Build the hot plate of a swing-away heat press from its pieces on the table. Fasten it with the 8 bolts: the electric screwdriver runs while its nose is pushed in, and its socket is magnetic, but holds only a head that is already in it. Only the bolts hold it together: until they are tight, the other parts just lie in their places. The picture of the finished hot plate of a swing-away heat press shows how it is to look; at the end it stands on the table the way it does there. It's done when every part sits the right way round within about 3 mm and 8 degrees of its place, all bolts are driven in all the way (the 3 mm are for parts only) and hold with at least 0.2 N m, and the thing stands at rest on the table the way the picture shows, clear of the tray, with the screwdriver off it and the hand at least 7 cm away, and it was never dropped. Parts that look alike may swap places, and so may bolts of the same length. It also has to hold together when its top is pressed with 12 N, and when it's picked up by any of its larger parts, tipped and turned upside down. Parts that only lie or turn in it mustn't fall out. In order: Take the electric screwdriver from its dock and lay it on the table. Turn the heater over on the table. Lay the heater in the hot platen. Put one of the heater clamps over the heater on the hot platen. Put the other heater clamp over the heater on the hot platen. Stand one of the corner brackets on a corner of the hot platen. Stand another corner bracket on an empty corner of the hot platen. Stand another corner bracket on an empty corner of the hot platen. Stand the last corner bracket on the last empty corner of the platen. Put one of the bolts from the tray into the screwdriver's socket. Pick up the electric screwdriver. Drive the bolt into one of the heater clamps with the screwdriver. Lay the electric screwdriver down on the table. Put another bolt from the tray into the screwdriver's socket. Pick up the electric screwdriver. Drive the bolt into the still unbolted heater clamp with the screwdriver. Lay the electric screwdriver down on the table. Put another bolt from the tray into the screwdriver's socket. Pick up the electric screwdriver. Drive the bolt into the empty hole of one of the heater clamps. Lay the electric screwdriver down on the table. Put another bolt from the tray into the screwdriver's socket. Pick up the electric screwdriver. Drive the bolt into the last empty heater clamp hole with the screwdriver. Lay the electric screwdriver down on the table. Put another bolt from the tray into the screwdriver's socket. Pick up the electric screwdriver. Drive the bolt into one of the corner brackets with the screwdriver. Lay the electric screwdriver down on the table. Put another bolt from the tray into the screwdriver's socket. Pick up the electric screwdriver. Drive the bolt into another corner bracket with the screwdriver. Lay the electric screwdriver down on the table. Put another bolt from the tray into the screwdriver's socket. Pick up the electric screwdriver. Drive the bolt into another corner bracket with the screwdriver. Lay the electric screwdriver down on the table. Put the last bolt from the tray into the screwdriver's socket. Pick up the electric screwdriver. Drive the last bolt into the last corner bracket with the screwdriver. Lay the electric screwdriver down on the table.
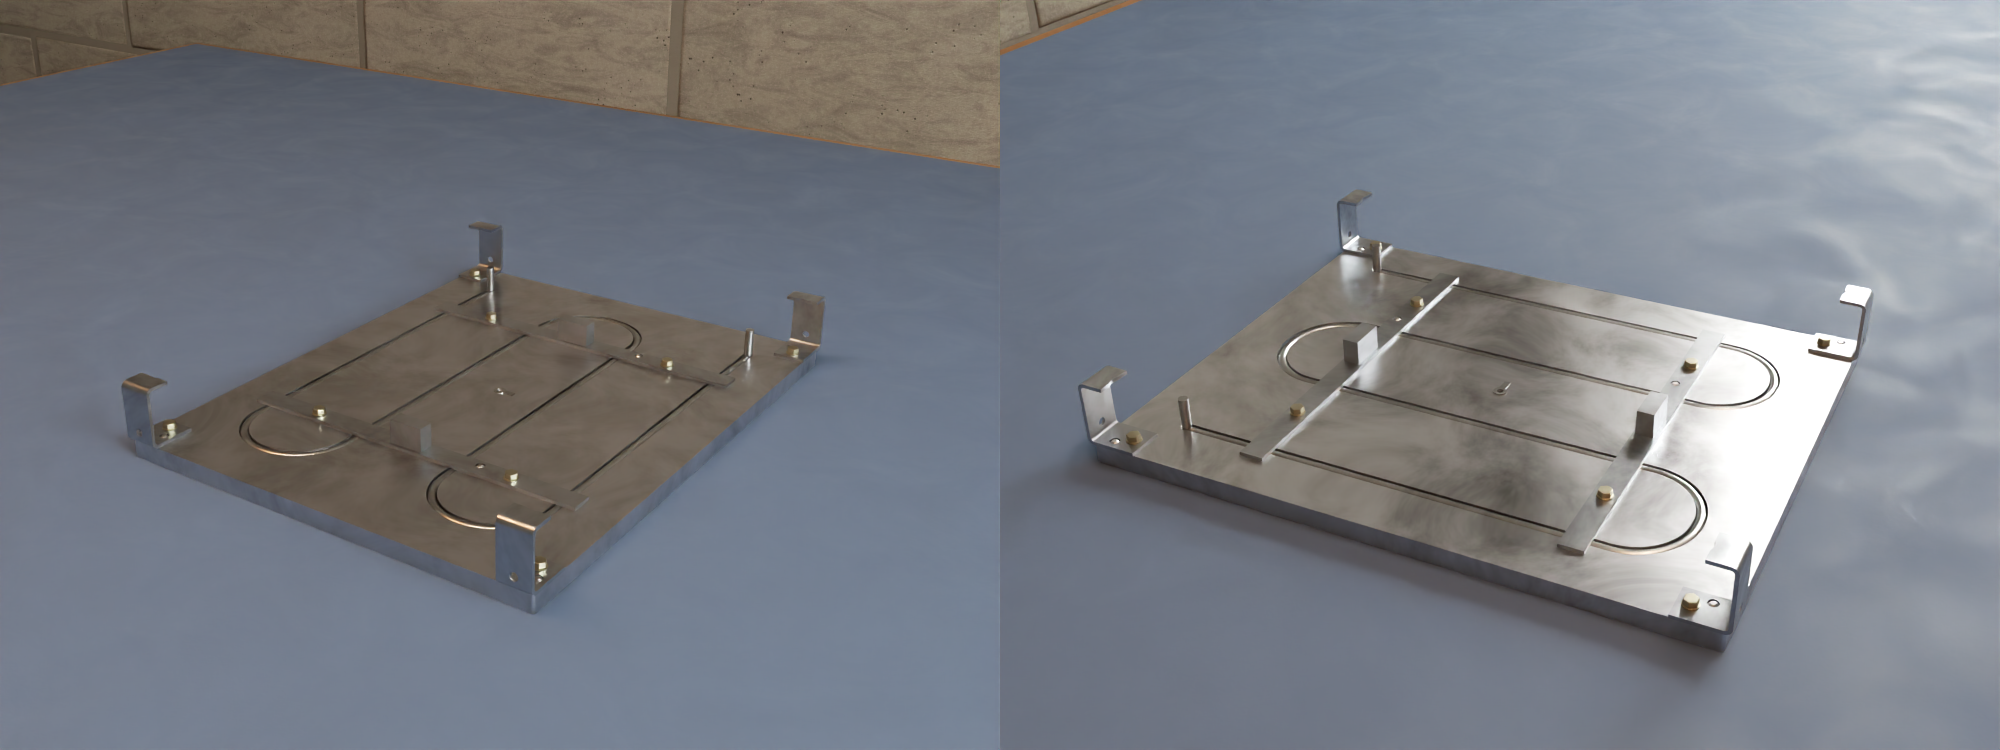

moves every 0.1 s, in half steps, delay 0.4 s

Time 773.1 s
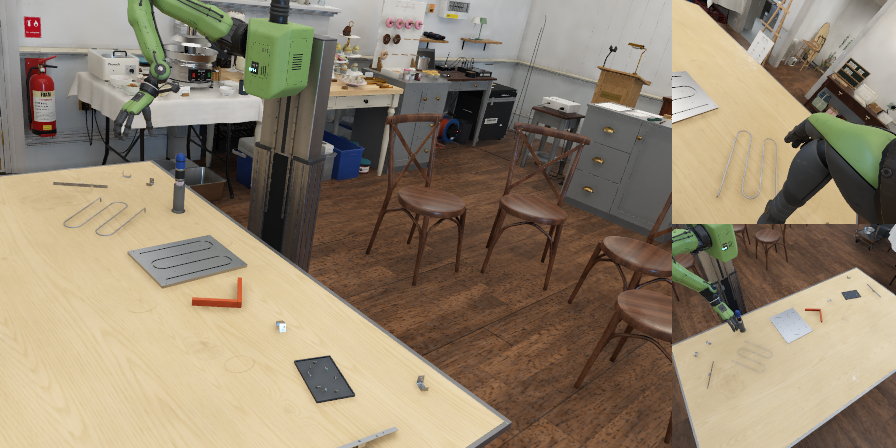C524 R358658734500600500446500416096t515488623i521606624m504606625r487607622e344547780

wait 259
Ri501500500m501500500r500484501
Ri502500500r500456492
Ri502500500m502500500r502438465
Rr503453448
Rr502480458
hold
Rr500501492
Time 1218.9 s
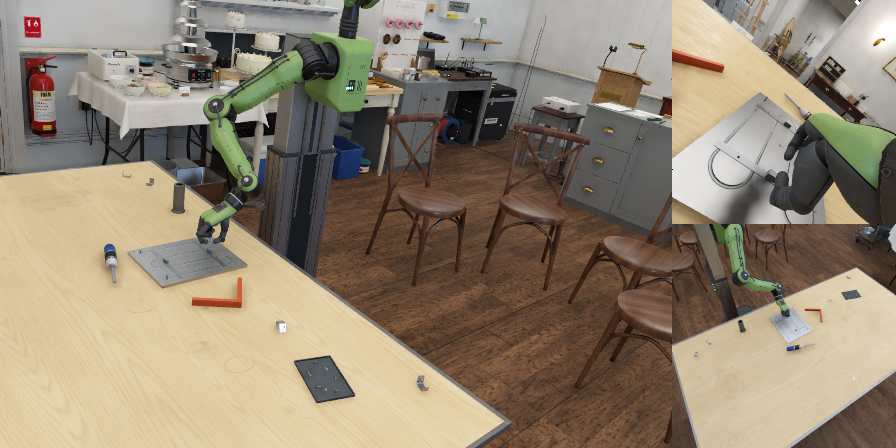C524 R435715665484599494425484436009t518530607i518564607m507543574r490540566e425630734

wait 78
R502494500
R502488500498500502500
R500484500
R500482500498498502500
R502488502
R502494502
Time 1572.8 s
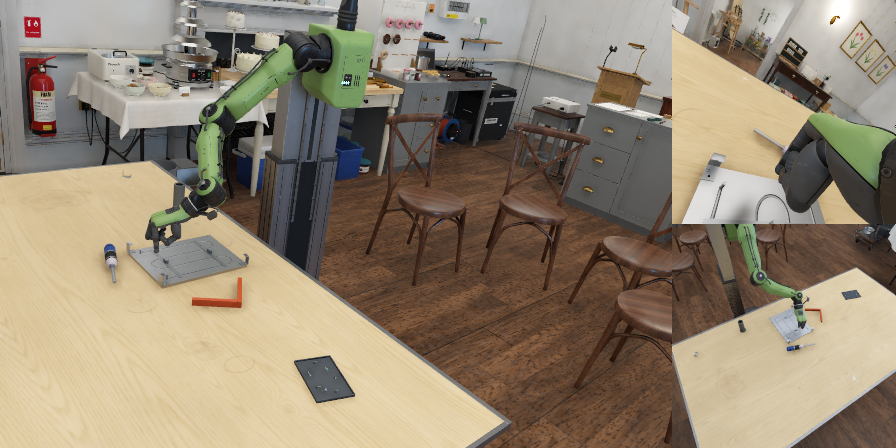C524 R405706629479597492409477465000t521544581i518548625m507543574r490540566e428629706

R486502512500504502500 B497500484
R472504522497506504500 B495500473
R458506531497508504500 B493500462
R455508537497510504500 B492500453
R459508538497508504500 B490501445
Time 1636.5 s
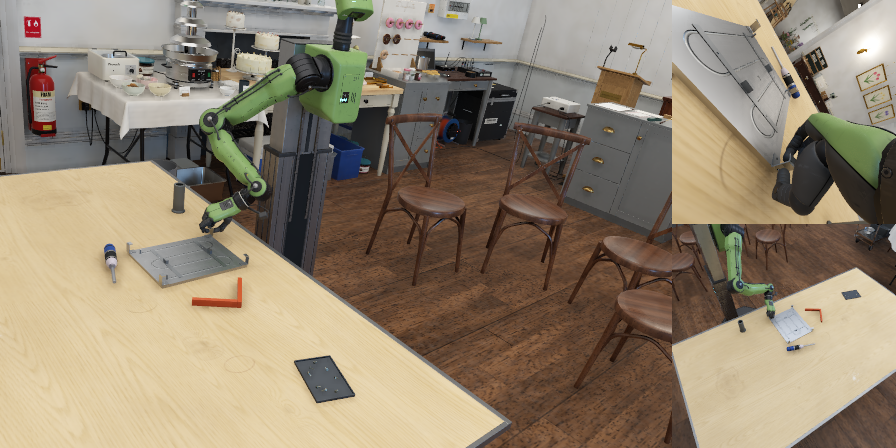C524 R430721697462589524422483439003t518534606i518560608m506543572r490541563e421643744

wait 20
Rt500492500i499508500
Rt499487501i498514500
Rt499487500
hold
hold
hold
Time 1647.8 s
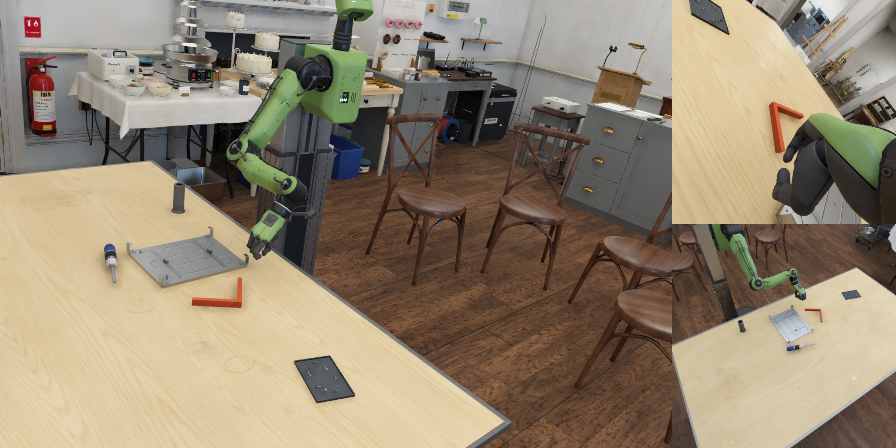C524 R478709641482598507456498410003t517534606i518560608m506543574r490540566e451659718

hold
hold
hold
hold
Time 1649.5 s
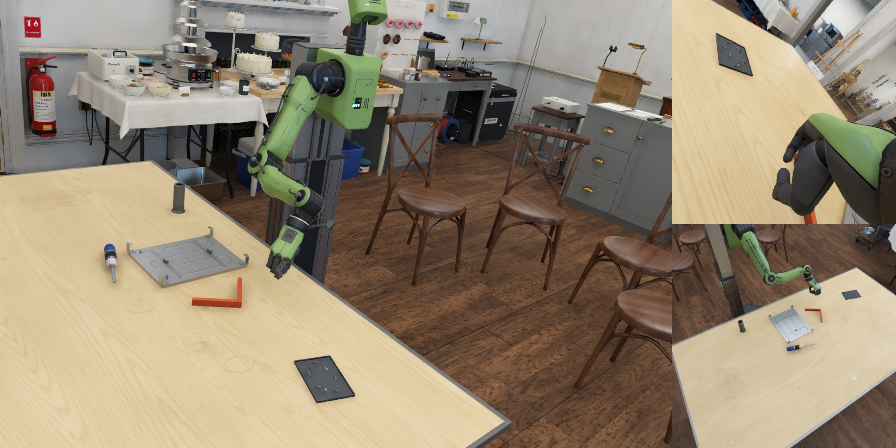C524 R494707613486599504463499407003t517534606i518560608m506543574r490540566e471659697

B573499480
R498500500 B571499480
B568499481
R500500500 B564499483
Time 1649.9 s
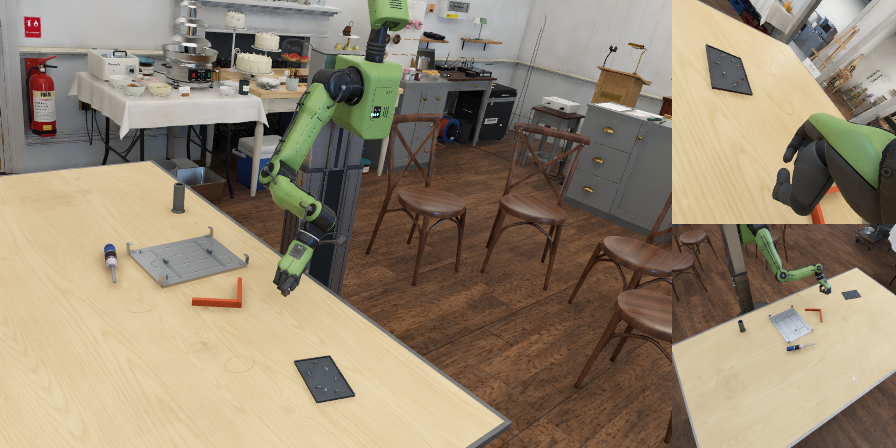C524 R501707592486599505458498409003t517534606i518560608m506543574r490540566e482659677

R504498501 B559499484
R506498499 B553499486
R506498499500498498500 B545499489
R508498499 B537499491
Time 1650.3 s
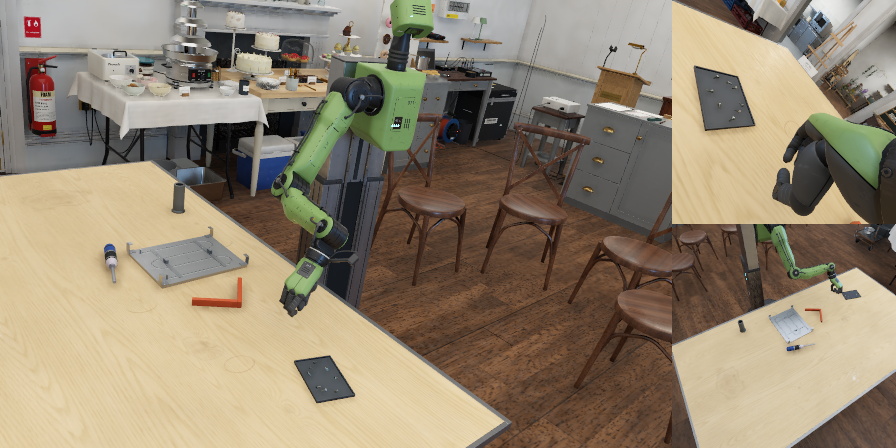C524 R507707569486599505452498412003t517534606i518560608m506543574r490540566e493659656

R508496499500496498500 B528500494
R508496499 B519500496
R511496498500496498500
R508498499
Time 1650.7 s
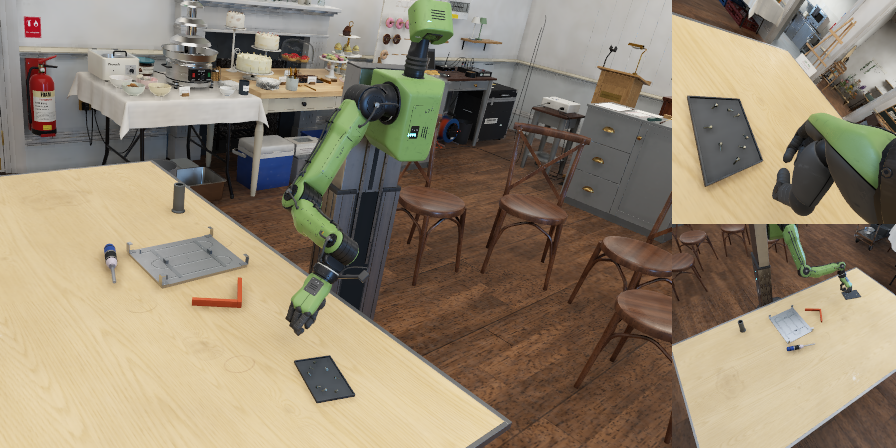C524 R512707551486599506449498414003t517534606i518560608m506543574r490540566e502659638

R506496501
R504498501
R507500497
hold
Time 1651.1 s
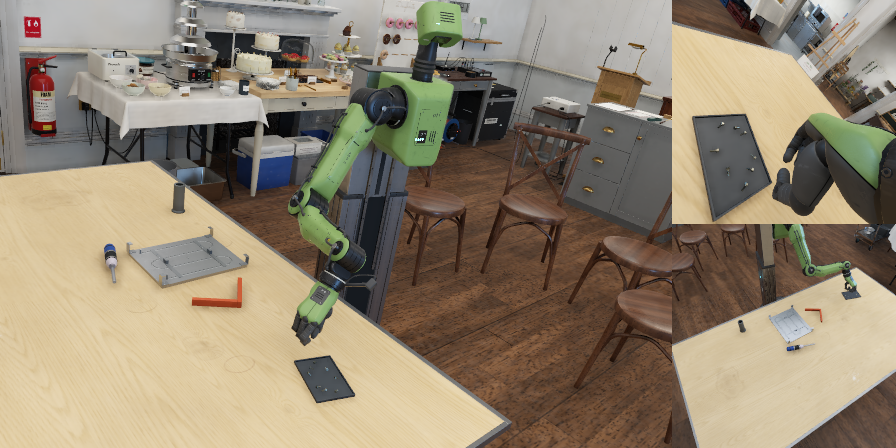C524 R516707544487599507450499414003t517534606i518560608m506543574r490540566e506659631

hold
hold
hold
hold
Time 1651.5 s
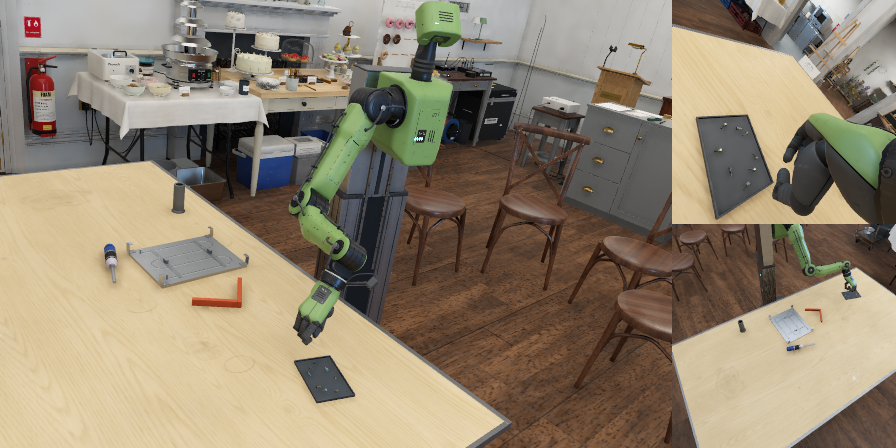C524 R517707544488599507450500413003t517534606i518560608m506543574r490540566e507660631

hold
hold
hold
hold
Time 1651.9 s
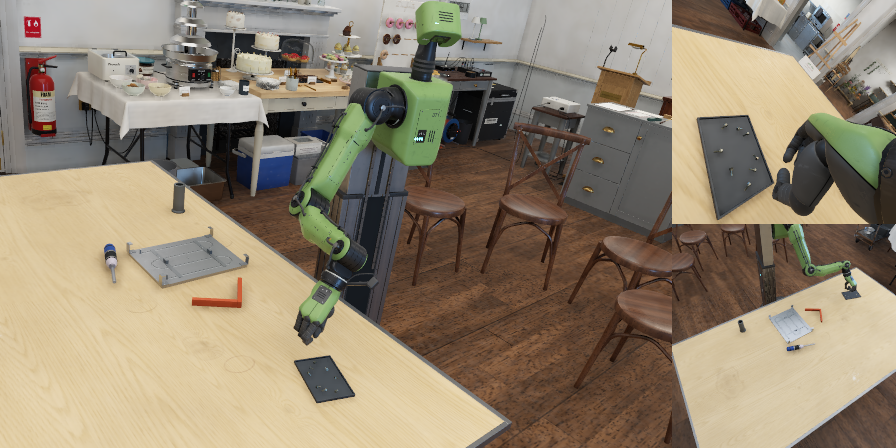C524 R517707544488599507450500413003t517534606i518560608m506543574r490540566e507660631

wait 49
R500496500
R500484500e500484500
R500466500e500466500
R500452500e500450500
R500446502e500444500
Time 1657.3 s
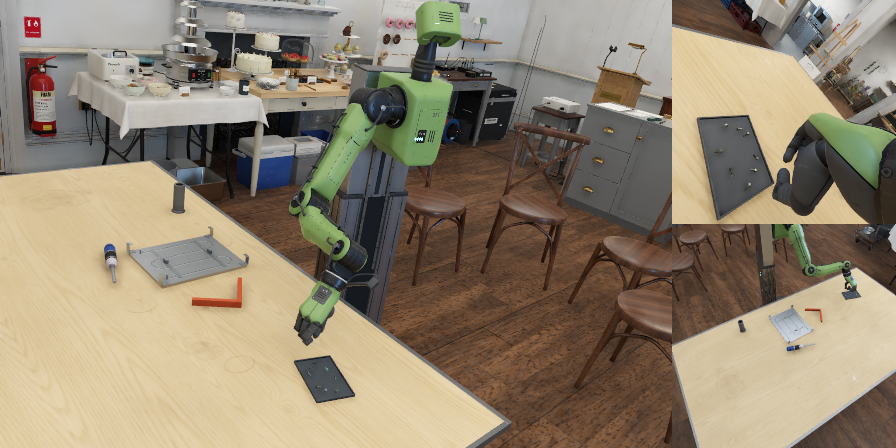C524 R517707544488599507450500413003t517534606i518560608m506543574r490540566e507660631

R500446500e500442500
R500452500e502446500
R500464500e502456502
R500482502
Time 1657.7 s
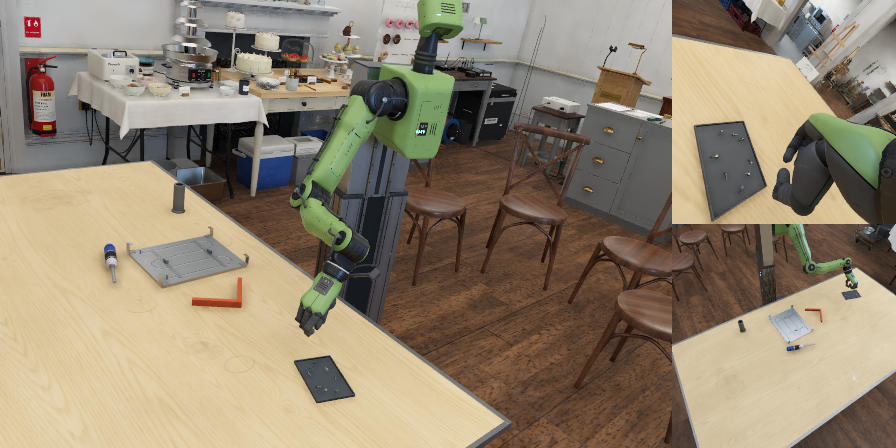C524 R517699544488599506450499413003t517534606i518560608m506543574r490540566e507654631

hold
hold
hold
hold
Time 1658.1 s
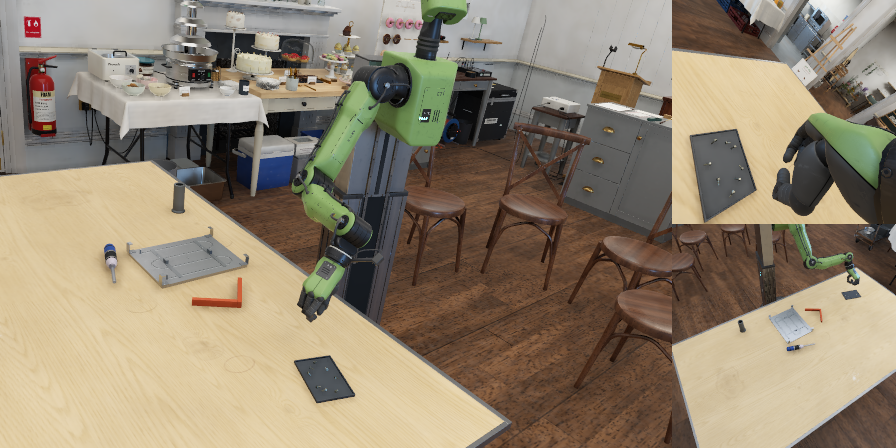C524 R517690544488599507450499413003t517534606i518560608m506543574r490540566e507644631

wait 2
R496502501498498500500
R481514505492494501500
R461526512485488504500
R442534520481480505500
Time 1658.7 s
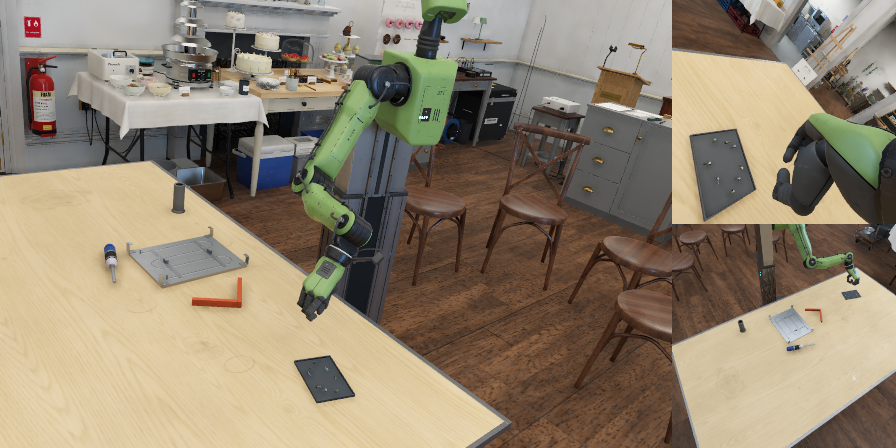C524 R517690544488599507450499413003t517534606i518560608m506543574r490540566e507643631

R430536529479474504500
R427534534479470503500
R426532540484466501500
R427530548490464500500
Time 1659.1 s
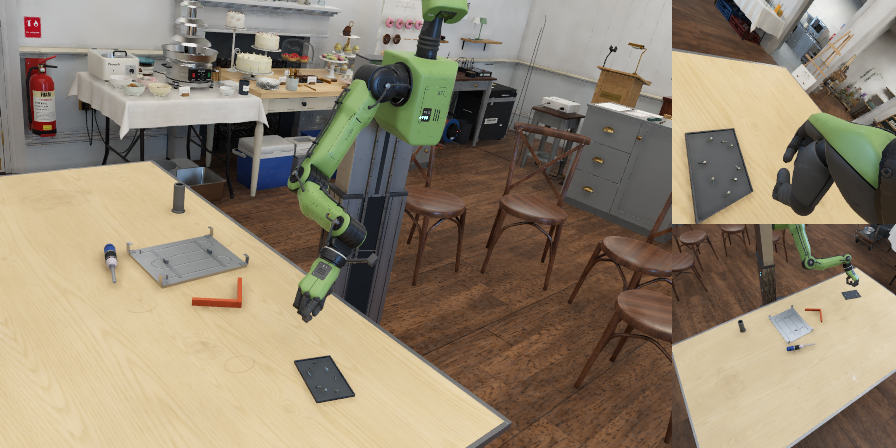C524 R513693545486599501454494411003t517534606i518560608m506543574r490540566e502643635

R428526555496464499500
R431522559501464496500
R432520563505464495500
R433520570510466491500
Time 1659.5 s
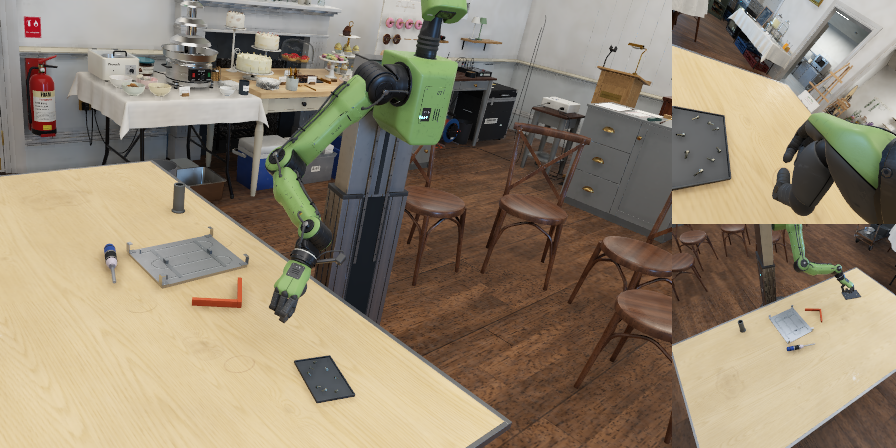C524 R499700551485598484474481405003t517534606i518560608m506543574r490540566e485636647

R434520576514470490500
R437518583516476489500
R441518585518482487500
R446516588518488487500
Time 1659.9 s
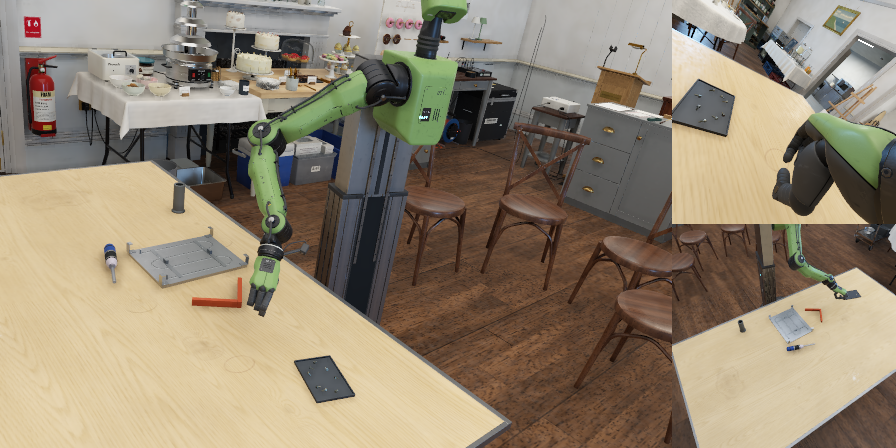C524 R484705563492598481499481402003t517534606i518560608m506543574r490540566e470621653

R455514584517494487500
R466512567512498490500
R477508549509500493500
R490504525505500497500
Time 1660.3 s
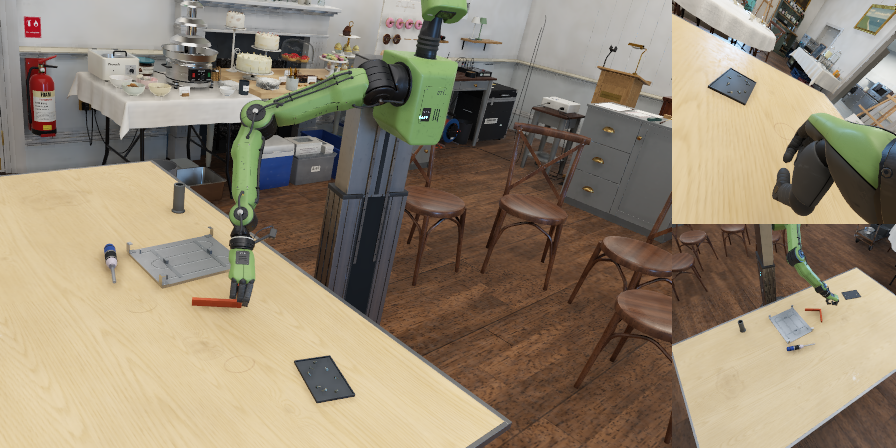C524 R471710580502600491516491402003t517534606i518560608m506543574r490540566e464610655

hold
R500500500
hold
hold
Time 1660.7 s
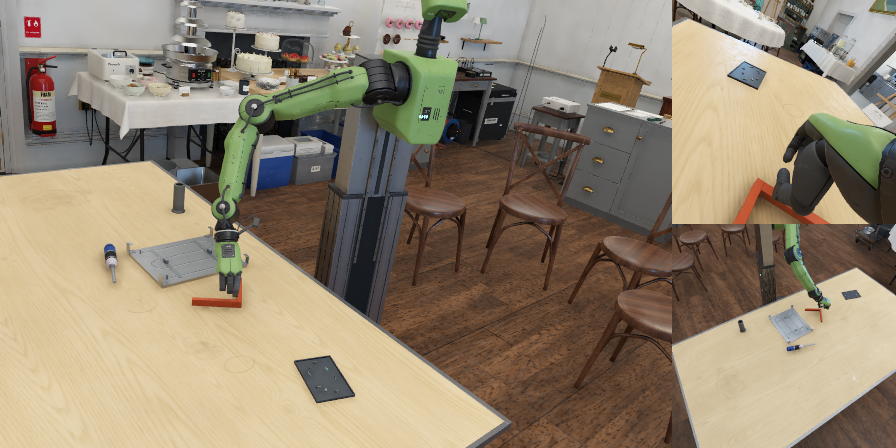C524 R464712594510599500518499402003t517534606i518560608m506543574r490540566e462607658

hold
R504498499 B507500505
R512496492500498500500 B519500515
R528492480498494500500 B534501527
R540490468498492502500 B546502537
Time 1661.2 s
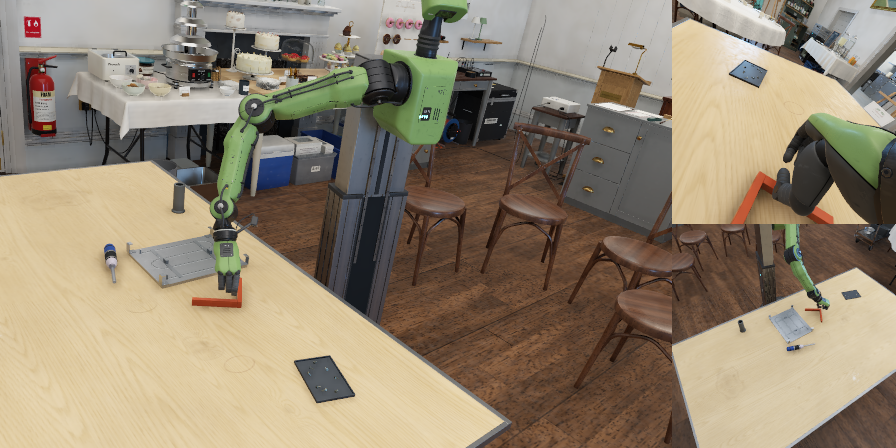C524 R464713595511599501518499402003t517534606i518560608m506543574r490540566e462607658

R544488469498492502500 B556502544
R536488480498494502500 B562502547
R524490490 B563503549
R515494496498498500500 B560503548
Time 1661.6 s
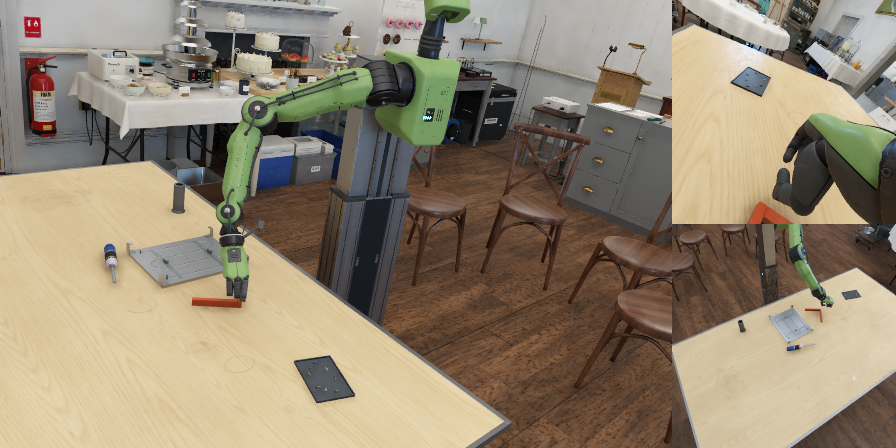C524 R473712584511599500524498403003t517534606i518560608m506543574r490540566e468606647

R504498501 B554502542
R489504506500502500500 B544501532
R474506512502504500500 B531501524
R463508516502506500500 B515500513
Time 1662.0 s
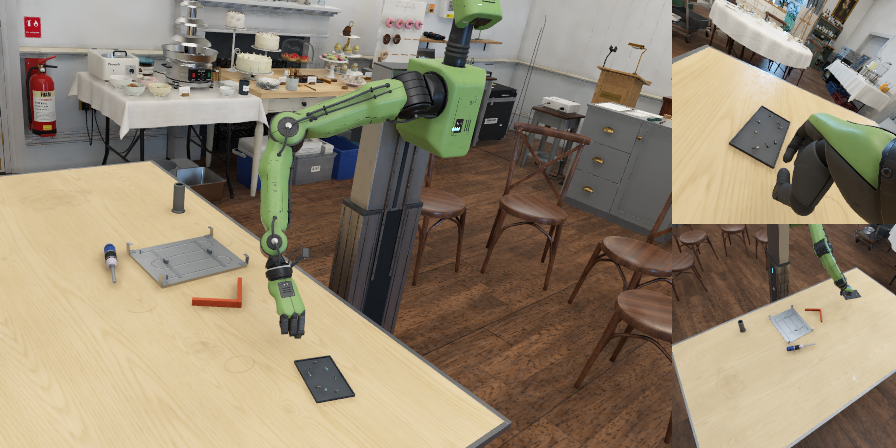C524 R511710547510599501541497409003t517534606i518560608m506543574r490540566e489605611

R457510517502508498500
R454510519502508498500
R467508513
R489504504502502500500
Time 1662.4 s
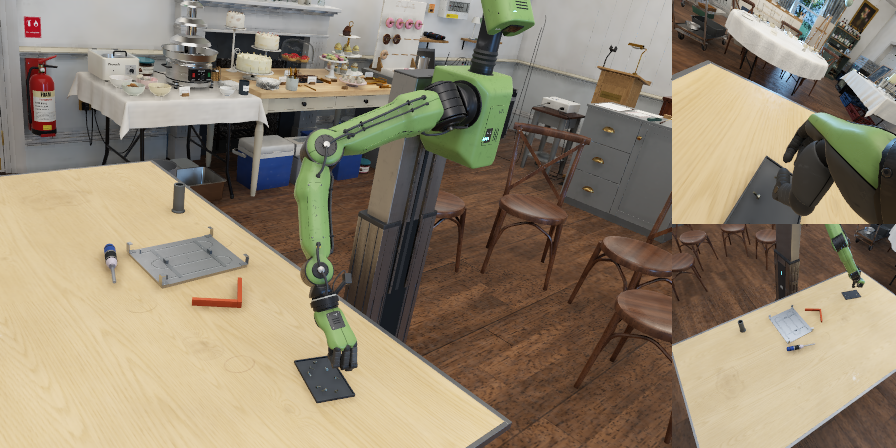C524 R536710526510600502549497413003t517534606i518560608m506543574r490540566e509605587

R500502498
hold
hold
hold
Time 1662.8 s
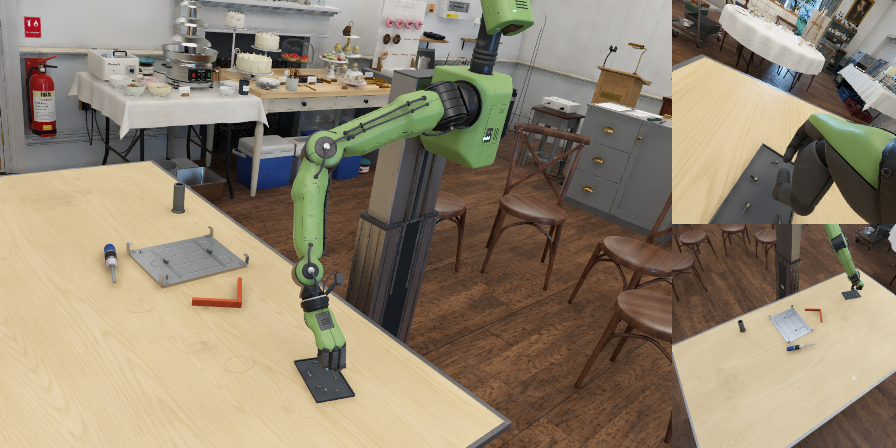C524 R529712528511599504545498411003t517534606i518560608m506543574r490540566e510607589

R498500500
hold
R502500500500500500500
hold
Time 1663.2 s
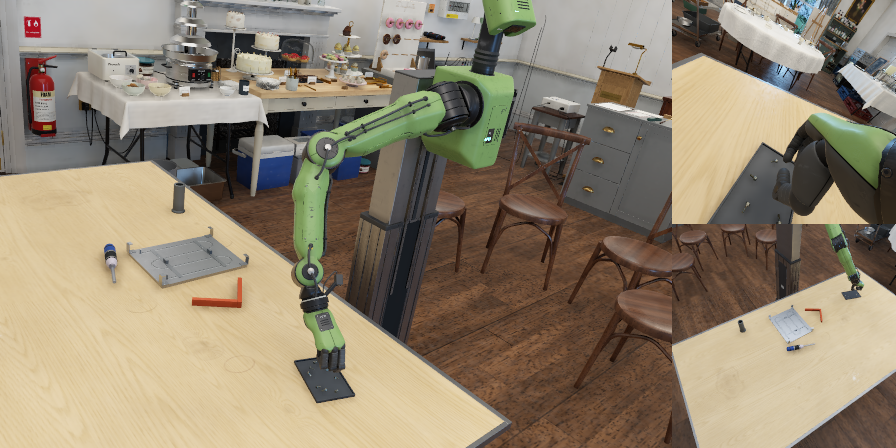C524 R529713528510599504545499411003t517534606i518560608m506543574r490540566e510607589

hold
hold
hold
hold
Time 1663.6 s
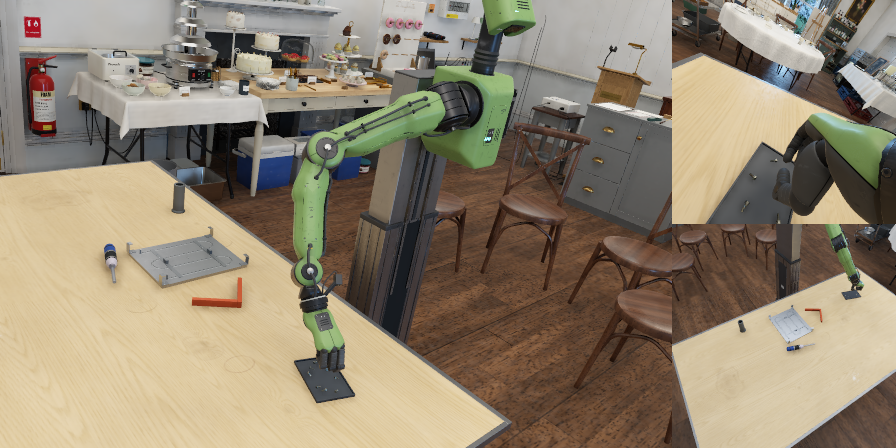C524 R529713528510599504545499411003t517534606i518560608m506543574r490540566e510607589

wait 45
R502504502
R503512507498502502500
R504524511495506505500
R507534515493508507500
